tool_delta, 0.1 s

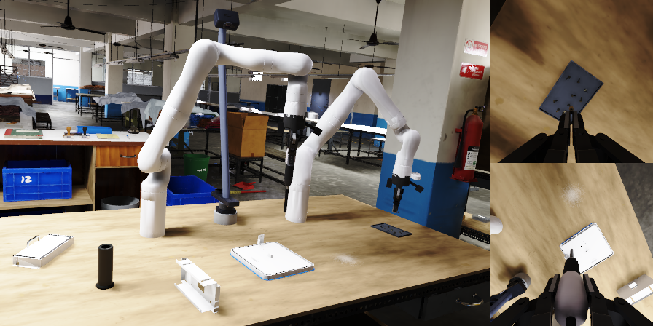R 173 207 1333, 0 100 0, -3 0 -100, 34. L 697 440 1672, -4 100 -1, -37 -2 -93, 3. Camera 551, 1 18 98, 100 -8 0

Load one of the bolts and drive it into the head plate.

R500500499500500500466 L488536491495489522501
